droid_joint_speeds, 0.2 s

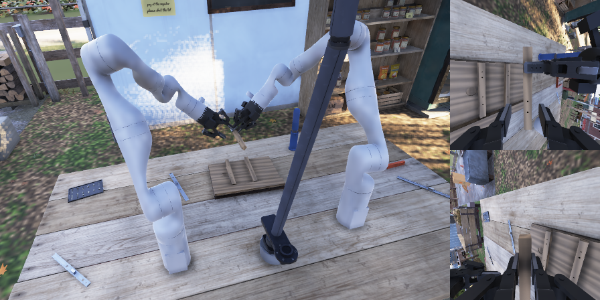R joints -8 39 -31 95 -35 44 11, 528 -21 964, -1 70 -72, 2 -72 -70, 17. L joints -19 31 -41 106 -36 42 11, 464 47 999, 0 -71 -71, 0 -71 71, 44. Camera -545 268 1596, 81 -17 -56, -24 -97 -5

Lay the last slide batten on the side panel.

[0.07, 0.06, 0.02, -0.08, -0.02, -0.02, -0.07, 1.00, 0.00, 0.00, 0.00, 0.00, 0.00, 0.00, 0.00, 0.48]
